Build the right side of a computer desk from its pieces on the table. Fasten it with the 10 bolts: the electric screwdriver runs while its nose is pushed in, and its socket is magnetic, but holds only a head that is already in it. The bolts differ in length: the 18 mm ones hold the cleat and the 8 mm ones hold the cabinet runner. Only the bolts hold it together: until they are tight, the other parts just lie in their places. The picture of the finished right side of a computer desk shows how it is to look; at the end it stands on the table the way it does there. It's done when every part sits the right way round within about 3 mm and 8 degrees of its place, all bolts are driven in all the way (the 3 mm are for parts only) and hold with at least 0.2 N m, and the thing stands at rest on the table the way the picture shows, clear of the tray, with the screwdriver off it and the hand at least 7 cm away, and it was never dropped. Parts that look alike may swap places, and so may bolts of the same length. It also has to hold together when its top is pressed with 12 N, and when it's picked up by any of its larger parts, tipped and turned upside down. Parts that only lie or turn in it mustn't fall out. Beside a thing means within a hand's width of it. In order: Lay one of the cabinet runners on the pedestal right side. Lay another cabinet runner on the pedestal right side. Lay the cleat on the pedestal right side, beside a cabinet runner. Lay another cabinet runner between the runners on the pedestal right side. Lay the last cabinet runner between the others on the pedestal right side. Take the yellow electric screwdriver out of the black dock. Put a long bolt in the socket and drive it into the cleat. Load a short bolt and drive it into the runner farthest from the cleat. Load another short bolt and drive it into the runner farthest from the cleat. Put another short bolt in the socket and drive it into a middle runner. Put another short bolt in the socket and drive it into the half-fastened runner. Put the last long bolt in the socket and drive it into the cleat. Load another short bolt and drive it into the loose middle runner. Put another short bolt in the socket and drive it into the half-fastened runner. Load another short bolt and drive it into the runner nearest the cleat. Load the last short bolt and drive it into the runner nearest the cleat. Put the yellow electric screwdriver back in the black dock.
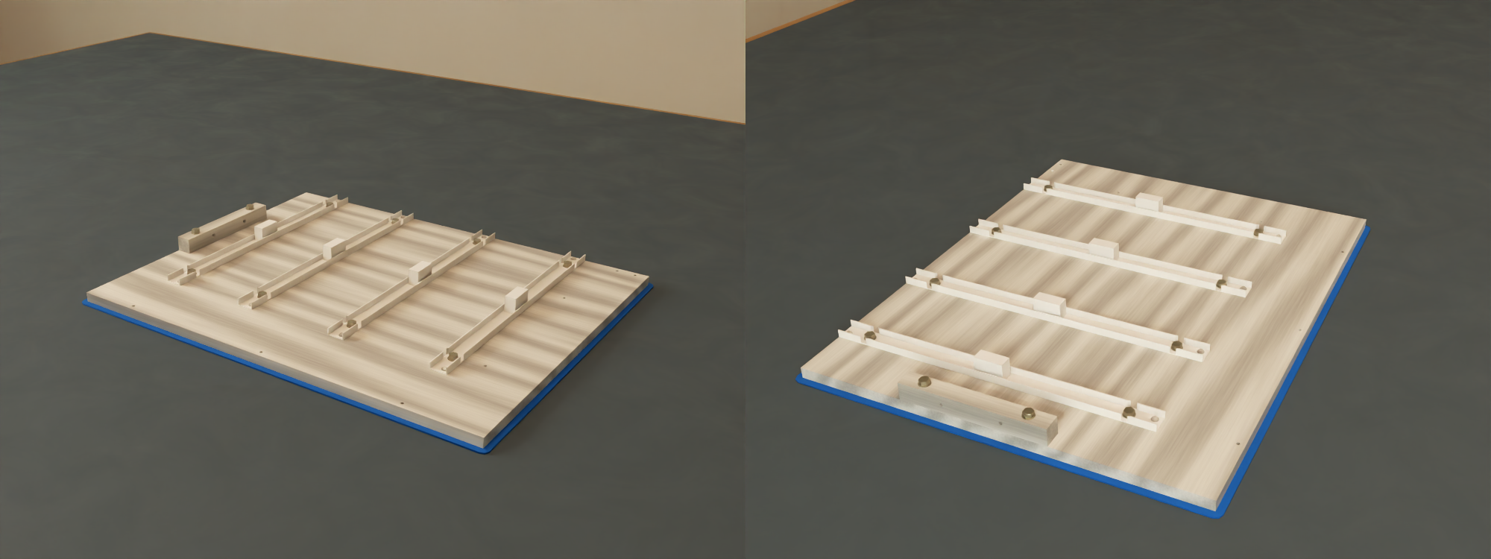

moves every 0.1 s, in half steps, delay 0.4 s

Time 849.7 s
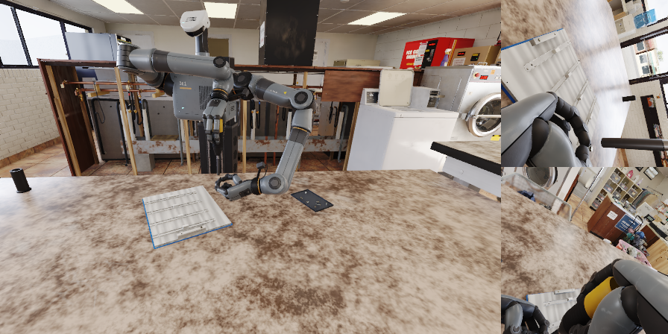C522 R473553452501600495472495404027t517527623i526570624m506570624r486542556e391490486 L473594451429489569563447557000t517461607i524449609m506456570r487459562e552525488

Ri500484495m499483493
Ri500484496m499483493
Ri500484496m499483493
Ri500484496m499483493
Ri500483495m499483493
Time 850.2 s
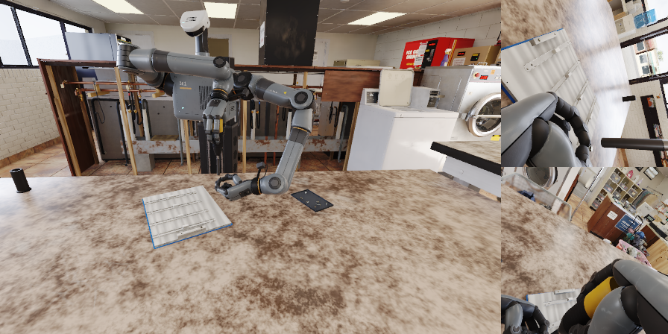C522 R473553452501600495472495404027t517527623i526570624m506570624r486542556e391490486 L473594451429489569563447557000t517461607i524449609m506456570r487459562e552525488

Ri500483495m499483493
Ri500483495m499483493
Ri500484496m499483493
Ri500484496m499483493
